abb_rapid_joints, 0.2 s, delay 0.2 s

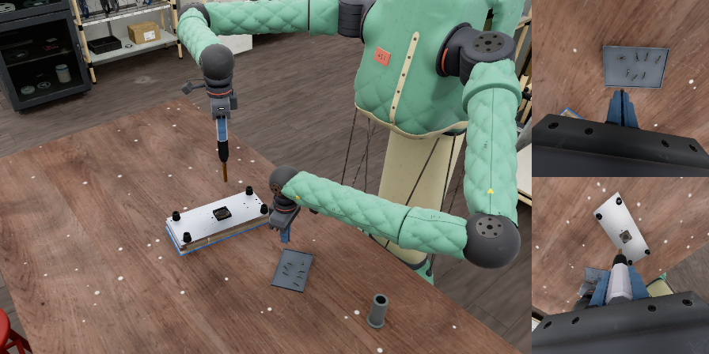R joints 87 43 -80 113 -90 97 -80, 706 -127 376, 0 0 -100, -50 -87 0, 29. L joints 68 39 -91 113 68 -85 11, 645 87 95, -1 3 -100, 91 42 0, 2. Torso joints 754. Base. Camera 1261 790 1061, -48 -62 -62, -79 61 0
T_ROB_R: MoveAbsJ [86.5,42.6,-80.4,113.4,-90.0,97.4,-79.6], vmax, fine, tool0;
T_ROB_R: g_MoveTo 29.3;
T_ROB_L: MoveAbsJ [68.1,38.8,-90.6,113.3,68.1,-85.2,10.7], vmax, fine, tool0;
T_ROB_L: g_MoveTo 1.7;
Set_torso [754.3];
Set_base [0.0,0.0,0.0];

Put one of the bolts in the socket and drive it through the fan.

T_ROB_R: MoveAbsJ [86.6,42.6,-80.4,113.4,-90.0,97.4,-79.5], vmax, fine, tool0;
T_ROB_R: g_MoveTo 18.9;
T_ROB_L: MoveAbsJ [68.9,35.6,-90.7,109.1,69.2,-88.3,5.0], vmax, fine, tool0;
T_ROB_L: g_MoveTo 0.0;
Set_base [0.0,0.1,0.0];
